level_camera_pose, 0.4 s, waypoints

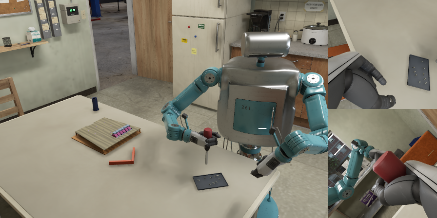R 241 675 1104, 98 2 19, 18 7 -98, 0, tips 35 65 102, 20 39 66, 5 39 66. L 359 721 933, -10 68 73, 66 -50 56, 14, tips 15 -26 124, 15 -68 125, 7 -44 74. Base. Camera 899, -1 43 90, 100 3 0
R560669526598502519518507402000t500500500i500500500m500500500 L590680483490568573566450556014t500500500i500500500m500500500 B500500500

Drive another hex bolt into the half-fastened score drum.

R559683526598503519518507402000t499502498i501508491m500508492
